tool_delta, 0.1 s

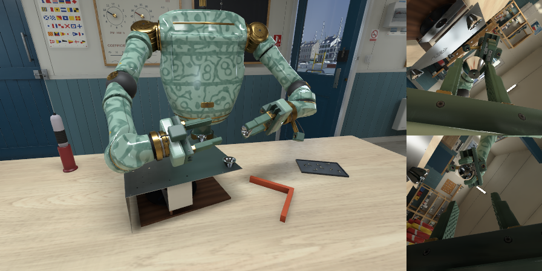R 20 162 461, 91 -10 41, -38 -61 70, 52. L 127 179 517, -88 26 -39, 5 -77 -63, 35. Base. Camera 364, 0 35 94, 100 1 0

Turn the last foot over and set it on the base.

R500500500 L490521535490494499497 B500500500
